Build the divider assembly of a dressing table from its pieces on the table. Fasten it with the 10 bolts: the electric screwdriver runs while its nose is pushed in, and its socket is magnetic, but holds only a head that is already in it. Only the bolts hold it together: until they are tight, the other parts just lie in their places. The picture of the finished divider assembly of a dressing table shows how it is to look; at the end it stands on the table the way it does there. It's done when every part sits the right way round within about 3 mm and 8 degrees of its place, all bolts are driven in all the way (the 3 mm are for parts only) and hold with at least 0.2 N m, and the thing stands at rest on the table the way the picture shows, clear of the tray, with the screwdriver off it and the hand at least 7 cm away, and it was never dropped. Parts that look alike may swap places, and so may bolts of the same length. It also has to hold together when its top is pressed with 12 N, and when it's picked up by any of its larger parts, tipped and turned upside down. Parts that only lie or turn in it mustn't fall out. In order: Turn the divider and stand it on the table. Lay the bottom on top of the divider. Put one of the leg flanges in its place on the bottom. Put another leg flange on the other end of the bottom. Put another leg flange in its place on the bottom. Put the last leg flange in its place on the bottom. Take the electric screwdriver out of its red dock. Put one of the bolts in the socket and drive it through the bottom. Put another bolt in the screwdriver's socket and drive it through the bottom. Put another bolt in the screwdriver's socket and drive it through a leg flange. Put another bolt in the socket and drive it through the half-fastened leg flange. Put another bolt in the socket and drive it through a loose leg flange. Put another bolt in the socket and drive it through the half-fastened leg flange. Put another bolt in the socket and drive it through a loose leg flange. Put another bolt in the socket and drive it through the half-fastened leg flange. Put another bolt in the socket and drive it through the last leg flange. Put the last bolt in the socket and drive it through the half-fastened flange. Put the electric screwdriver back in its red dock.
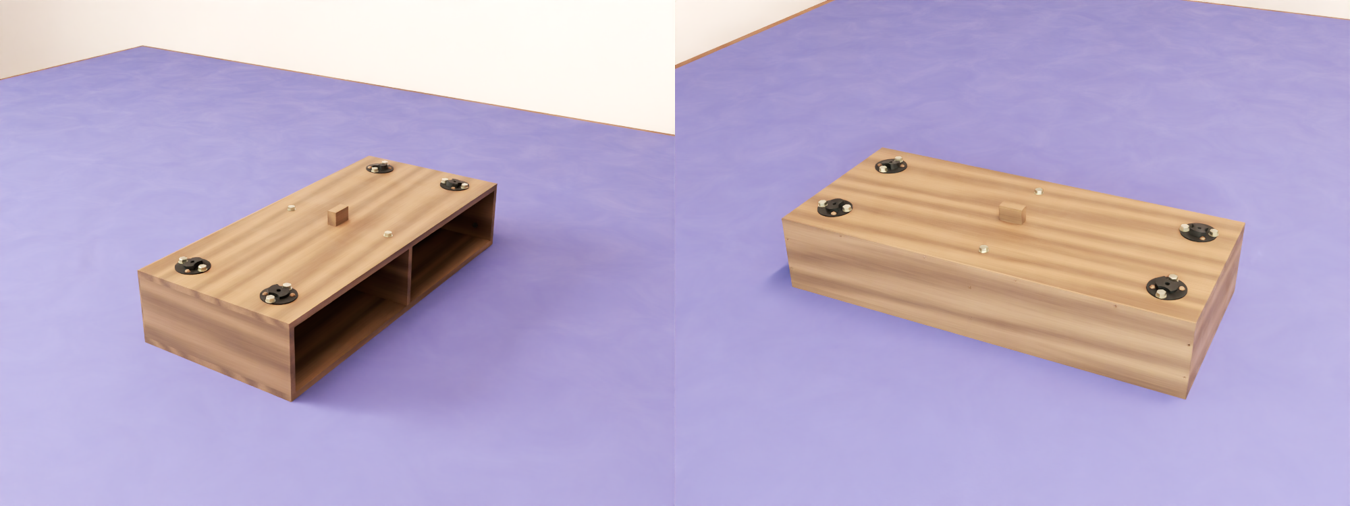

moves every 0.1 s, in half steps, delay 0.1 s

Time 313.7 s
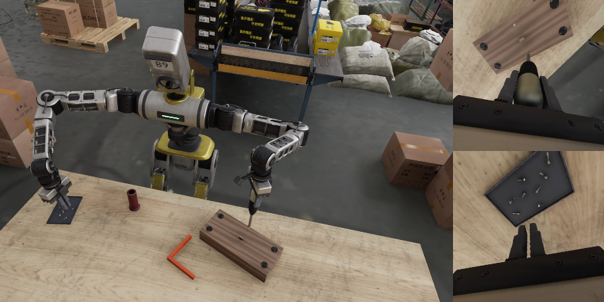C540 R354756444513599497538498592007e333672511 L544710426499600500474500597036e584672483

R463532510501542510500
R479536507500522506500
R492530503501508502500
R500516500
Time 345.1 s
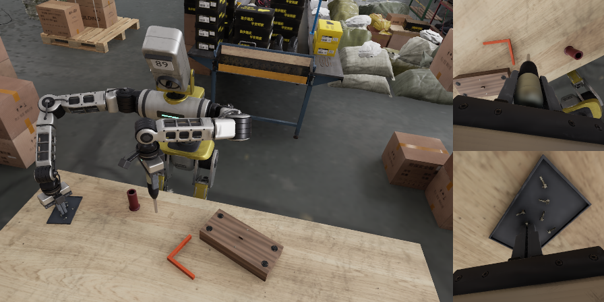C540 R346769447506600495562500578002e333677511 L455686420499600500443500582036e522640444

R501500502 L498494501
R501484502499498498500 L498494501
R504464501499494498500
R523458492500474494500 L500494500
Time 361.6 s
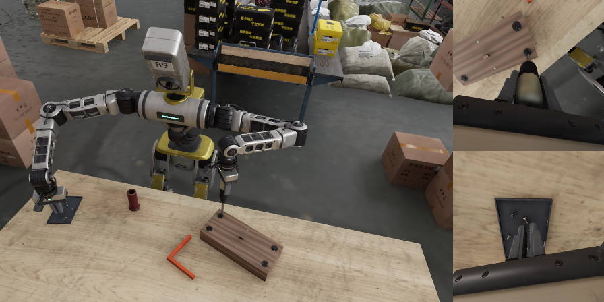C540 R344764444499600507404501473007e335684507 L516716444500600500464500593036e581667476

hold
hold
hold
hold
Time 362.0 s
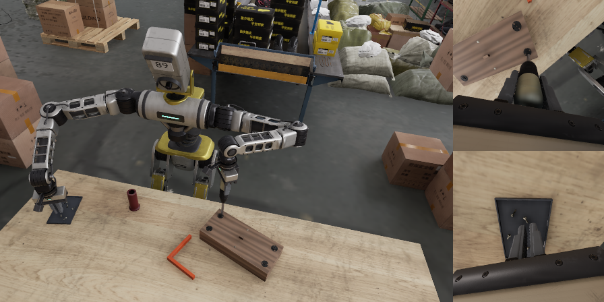C540 R344764444499600507404501473007e335684507 L516716444500600500464500593036e581667476

hold
hold
hold
hold
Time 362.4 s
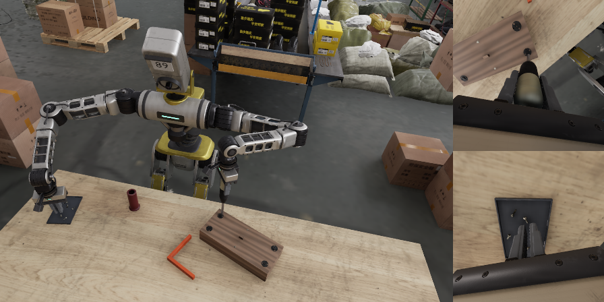C540 R344764444499600507404501473007e335684507 L516717444500600500464500593036e581667476

hold
hold
hold
hold
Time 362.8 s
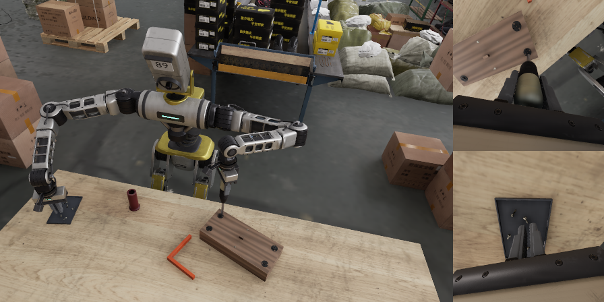C540 R344764444499600507404501473007e335684507 L516717444500600500464500593036e581667476

hold
hold
hold
hold
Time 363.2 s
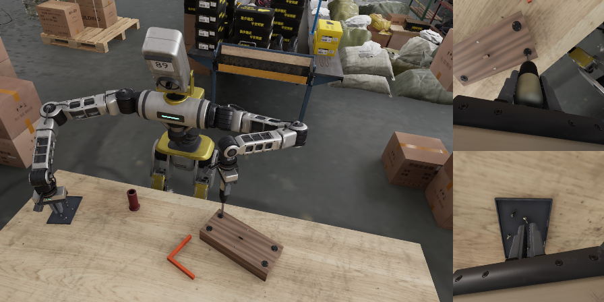C540 R344764444499600507404501473007e335684507 L516717444500600500464500593036e581667476

hold
hold
hold
hold
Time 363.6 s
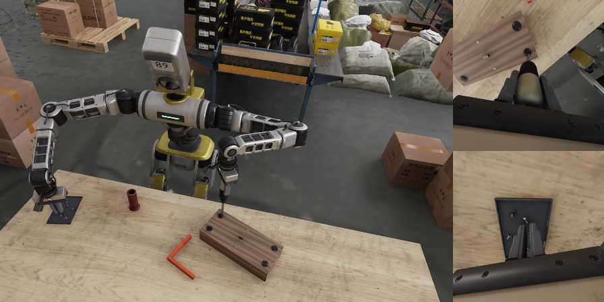C540 R344764444499600507404501473007e335684507 L516717444500600500464500593036e581668476

hold
hold
hold
hold
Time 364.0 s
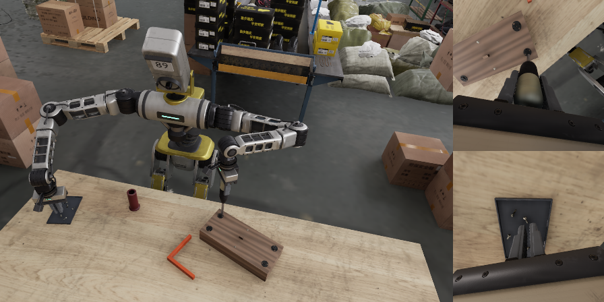C540 R344764444499600507404501473007e335684507 L516717444500600500464500593036e581668476

hold
L500506500
hold
hold
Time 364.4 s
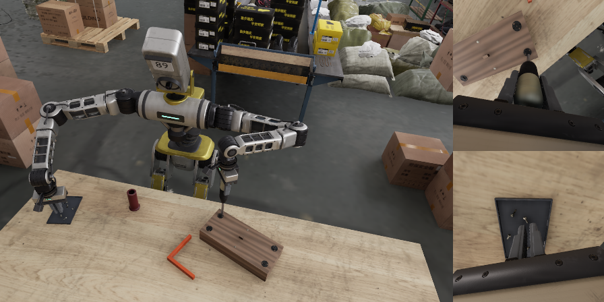C540 R344764444499600507404501473007e335684507 L516717444500600500464500593036e581668476

hold
L500502500
L500500500
L500498500
L500498500
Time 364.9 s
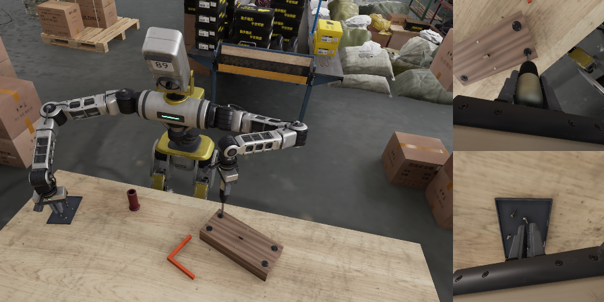C540 R344764444499600507404501473007e335684507 L516716444500600500464500593036e581667476

hold
hold
hold
hold
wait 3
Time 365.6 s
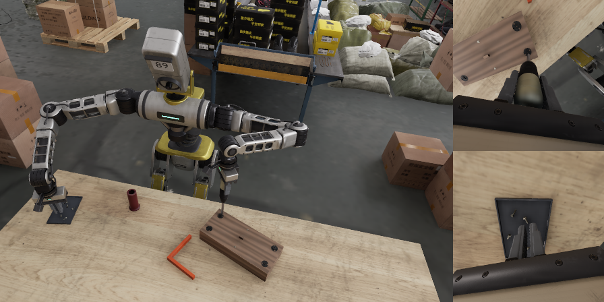C540 R344764444499600507404501473007e335684507 L516716444500600500464500593036e581667476

hold
hold
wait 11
R500502500500496500500 L502500499503500501500
R500508500500488500500 L507500496504500505500
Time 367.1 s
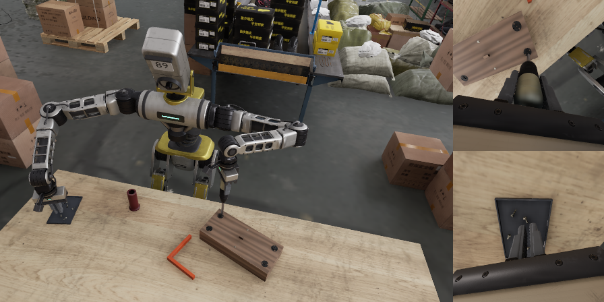C540 R344764444499600507404501473007e335684507 L516716444500600500464500593036e581667476

R501516502500480500500 L512500492507500508500
R501518502500476500500 L518502485513500513500
R500518500500478500500 L523502480516500516500
R500518500 L525504479517500518500
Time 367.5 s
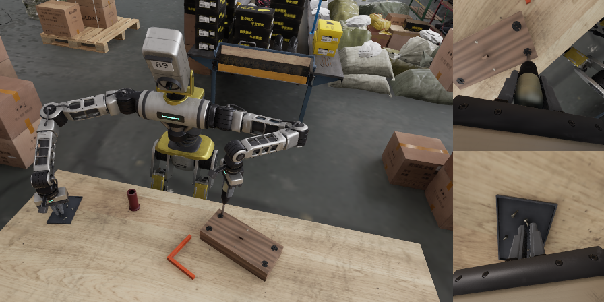C540 R344767444498600506409501459007e335685507 L520716442492599507464491593036e582669479

R500516500 L525506479515500518500
L523506480515500518500
R500502500500500500493 L521506480514500516500
L518506483513500513500
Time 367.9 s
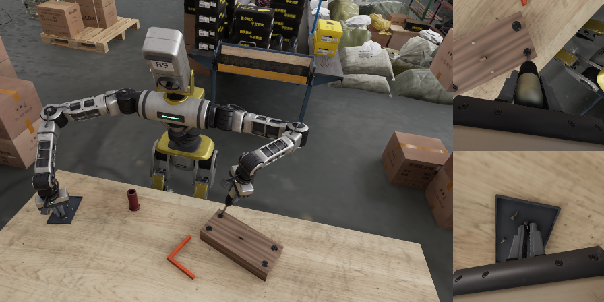C540 R344769445498600506410501456007e335686506 L525718437478596518467475591036e583672481

L513504487510500509500
L508500493506500506500
L505492496
L502482499
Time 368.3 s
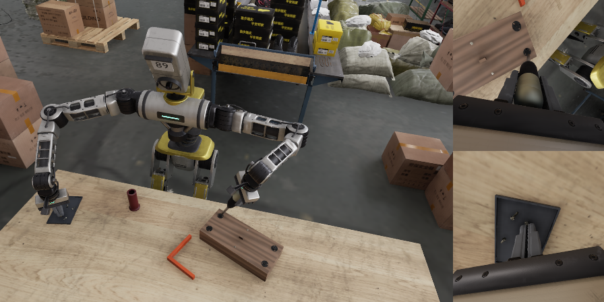C540 R344769444498600507410501456002e335686506 L527718435471593525469467589036e583672481

R502492499 L499472498
R504474499500498500500 L497462499
R517458494500492494500 L485454499
R549458488502484480500 L460450494497496497500e485472473
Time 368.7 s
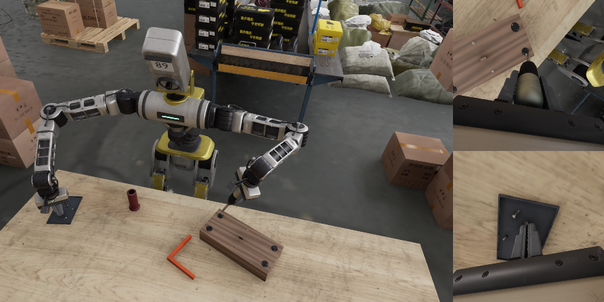C540 R345766444498600506411501455002e335685507 L527712435472593525469467589036e583671480

R578466480502476468500 L437454488495494491500
R595474474502468461500 L420462483494494489500
R603478474499466458500 L414468483494492489500
R605478473496466457500 L411468481492492490500
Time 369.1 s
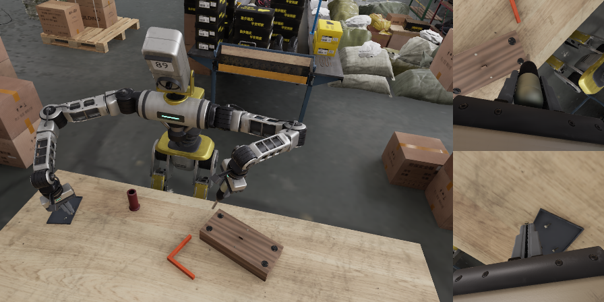C540 R362758440521597509424522438002e336685503 L513703432477595520463472589036e578664472

R604478476494468458500e518512465 L412466483492492490500
R604478476492468456500 L412466483492492490500
R601476474488470458500 L414466483492492490500e428448450
R601476474485472456500 L411464481492490490500
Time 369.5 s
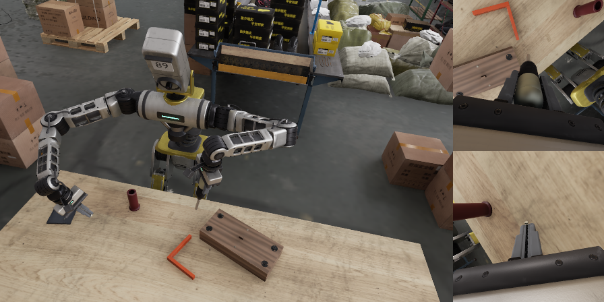C540 R385753434548587513452538421002e340688496 L494697428484598514456481588036e565655459

R601476474483474455500 L411464481492490490500
R601476474481474456500 L414468483492492490500
R601474474479476456500 L414466483490492491500
R602472476479480456500 L411466481490492491500e401460483
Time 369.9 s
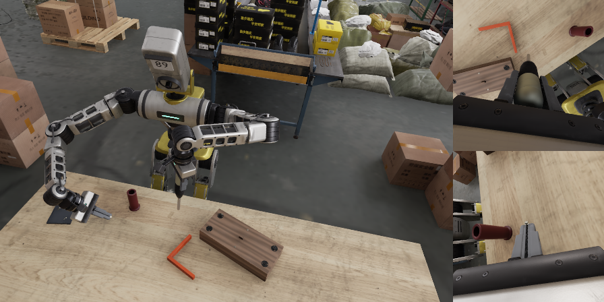C540 R407748429571569515482538409002e346694489 L475689424492599508449489585036e547645449

R599472475477482457500 L414468483490492491500
R599474473475482456500 L423476486491494492500
R599474473472486455500 L444490489494496494500
R599474473471488457500 L470512493497496497500
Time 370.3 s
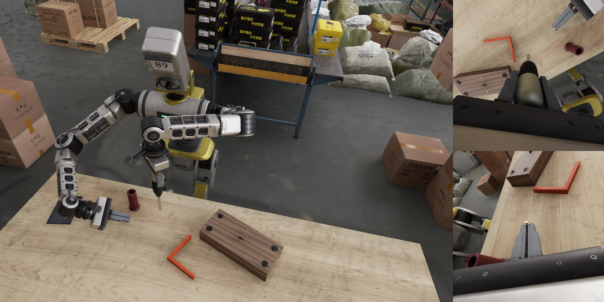C540 R429742423588545516506523403002e355703482 L457684420499600501444498583036e526638446

R594472477472492461500 L491520497
R585470484479494469500e547524478 L500512500
R567474492487498481500
R547478497493500492500
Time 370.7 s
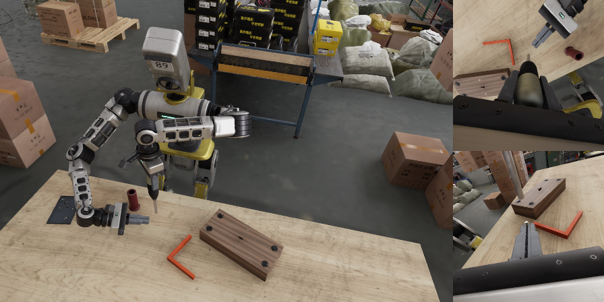C540 R449736419596523515515502401002e367711477 L455687420499600500443500582036e522638445

R528486501
R513494502
hold
hold
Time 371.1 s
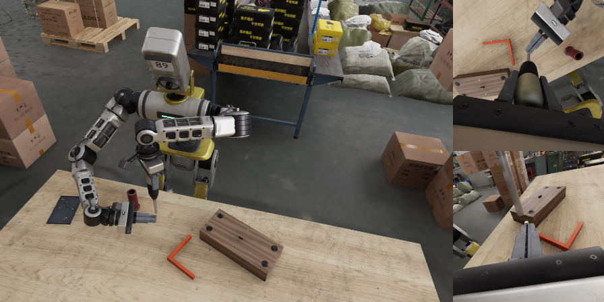C540 R454733419597521515515500401002e370712475 L455687420499600500443500582036e522638445

hold
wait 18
L500498500500498500500
L499500498500490500500
L499502498500482500500
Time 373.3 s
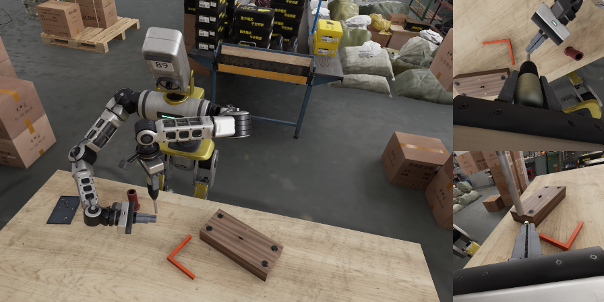C540 R454734419597522515515500401002e370712475 L455687420499600500441500581036e522638445

L499502498500478500500
L497502499500476500500
L497502499500476500500
L499504498500476500500
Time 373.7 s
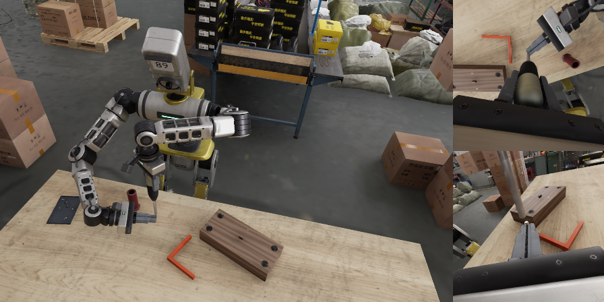C540 R454734419597522515515500401002e370712475 L454688419499600500429499570036e521638445

R500498500 L499504498500476500500
L497504499500478500500
L497504497500484500500
L499506496500490500500
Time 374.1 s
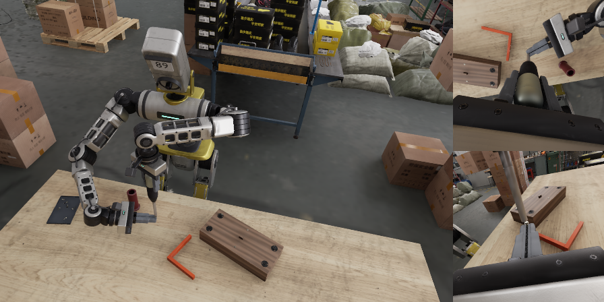C540 R454733419597521515515500401002e370712475 L454690419499600500418499557036e521638445

L503506497
hold
L503500503
L502500506
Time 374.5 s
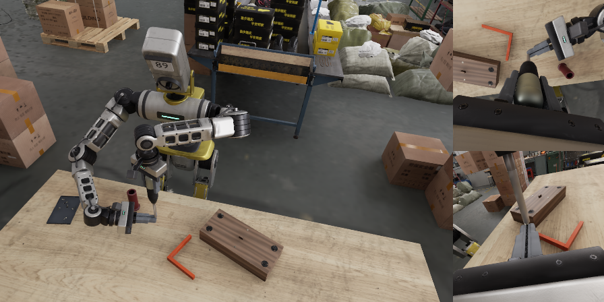C540 R454734419596522515515500401002e370712475 L454691418499600500416499555036e521638445

L499500504
L497498503
L494496502
L496496499
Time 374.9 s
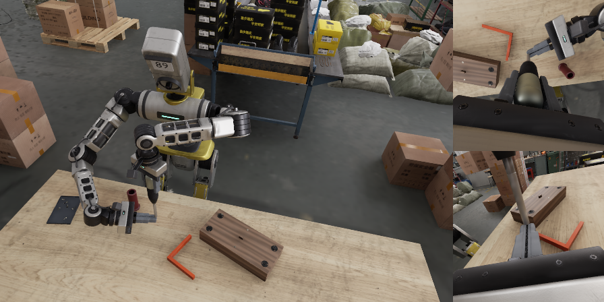C540 R454733419597522515515500401002e370712475 L454691419500600500416500555036e521638445

L497496499
L499498498
L502498499
Le505492503
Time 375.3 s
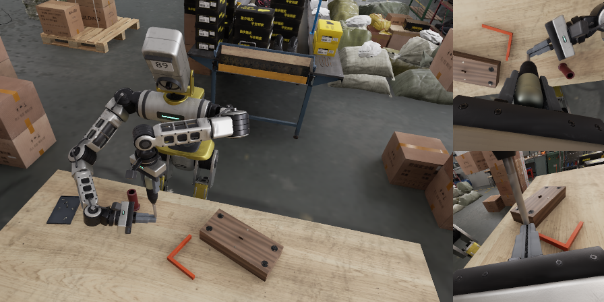C540 R454733419597521515515500401002e370712475 L454691418500600500416500555036e520638445

L503496501
L501496504500498500500
L501498502500492500500
L500498500500490500500
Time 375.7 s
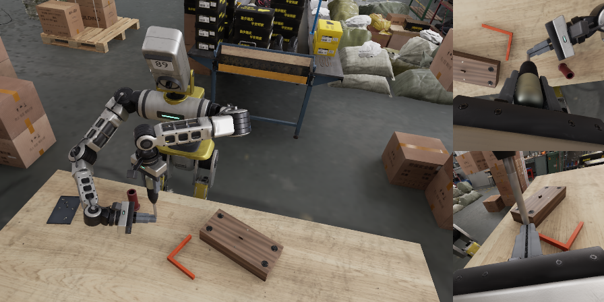C540 R454733419597521515515500401002e370711475 L454691419500600500416500554036e521637445

L500498500500506500500
L498500501500522500500
L498500501500512500500
L500498500500494500500
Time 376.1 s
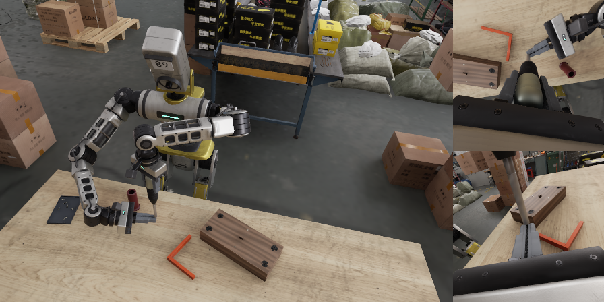C540 R454734419596522515515500401002e370711475 L454691419500600500419500559036e521637445

L500498500500490500500
hold
hold
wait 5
R498500501499500498515
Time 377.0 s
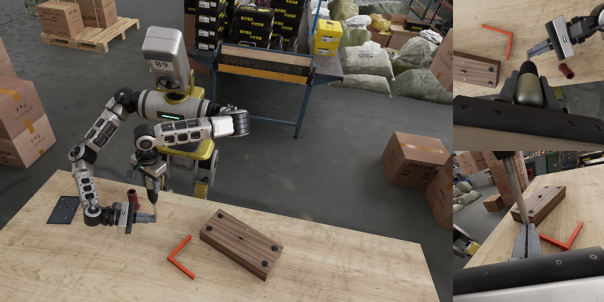C540 R454733419596522515515500401002e370711475 L454691419500600500416500555036e521637445

R500500500499500498507
hold
hold
hold
R485504499 L505486503
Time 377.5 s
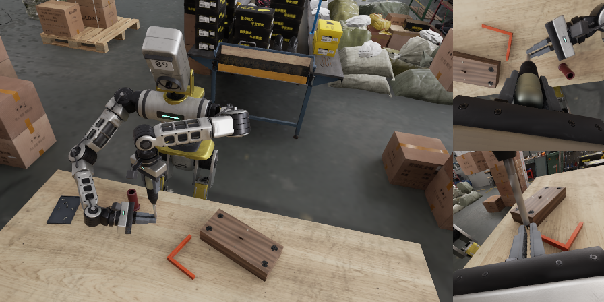C540 R454733419597521515515500401007e370712475 L454691419500600500416500555036e521637445

R465506497 L510468505
R441510501498500507500 L532472513
R422516514493498517500 L563496525
R408520527490498527500 L587518532
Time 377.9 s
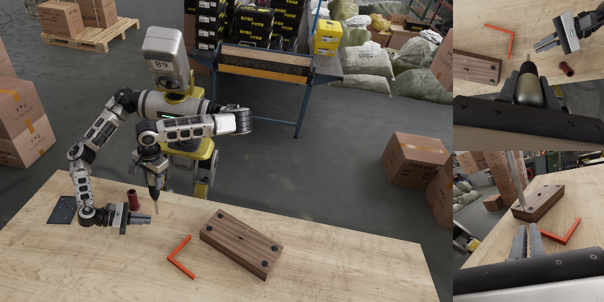C540 R447735418596523514515499401007e367711477 L457687420500600500416500555036e524636447

R405522536486498534500 L594524534
R402524541486496539500 L594526534
R400526542486494539500 L594526536e593520538
R400524542487494538500 L596524535
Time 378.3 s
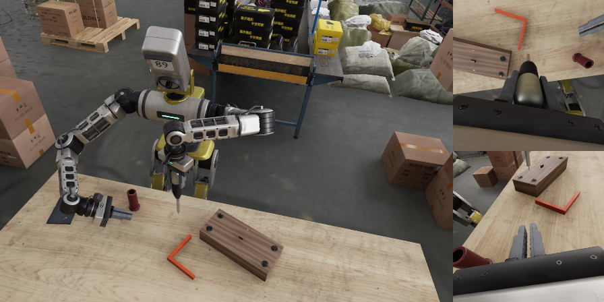C540 R426740425588546513517494402007e353704486 L476692427500600499416500555036e544639451

R398524543487494538500 L597524537
R400524540487494538500e456458551 L595524538
R400524540488494540500 L594526536
R400522540488494540500 L587528532
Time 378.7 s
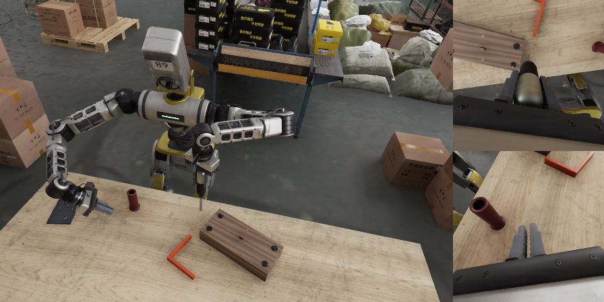C540 R404745434570570510524490403007e342696497 L497698435499600499416500555036e564646462

R398522541488492540500 L575536529
R398520541490492539500 L551538519
R398518541490492539500 L524536509
R398518541492492539500 L507524502
